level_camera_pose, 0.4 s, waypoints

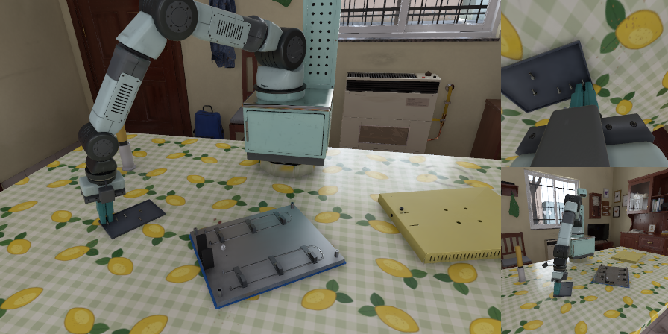R -400 503 704, -18 98 5, -81 -12 -58, 6. Camera 1282, -2 46 89, 100 4 0
R400626426482598505419488442006

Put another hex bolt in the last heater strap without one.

R423613415469594487408467480000
